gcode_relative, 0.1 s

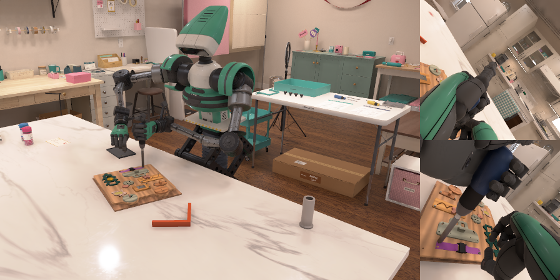R 520 -56 91, 22 28 -94, 59 73 35, 3, tips 17 34 107, 18 60 108, 6 43 74, -10 40 66, -22 39 59. L 513 -35 220, 82 -56 8, -56 -83 -1, 0, tips 65 -95 80, 22 -37 73, 5 -37 73, -11 -30 66, -28 -39 71. Base. Camera 1409 1269 713, -70 -63 -34, -68 74 2

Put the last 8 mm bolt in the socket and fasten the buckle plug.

T1 G91 G1 X0.0 Y0.0 Z0.0 A0.0 B0.0 C0.0 S2.9
T2 G91 G1 X-0.4 Y0.3 Z-0.6
